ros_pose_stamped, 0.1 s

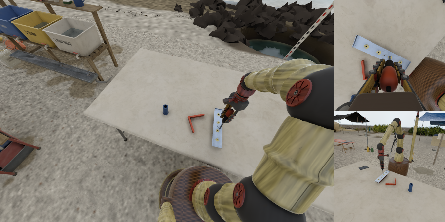R 477 -104 185, -15 3 -99, -90 -42 12, 31. Base. Camera 45 201 874, 52 8 -85, 16 -99 0
pose: {position: {x: 0.4770, y: -0.1043, z: 0.1851}, orientation: {x: 0.841, y: -0.536, z: -0.070, w: 0.029}}
gripper: {position: 0.0308}
base: {forward: 0.0000, left: 0.0000, turn_left: 0.000}

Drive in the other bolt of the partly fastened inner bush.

pose: {position: {x: 0.4635, y: -0.1095, z: 0.1897}, orientation: {x: 0.866, y: -0.500, z: -0.021, w: 0.001}}
gripper: {position: 0.0148}
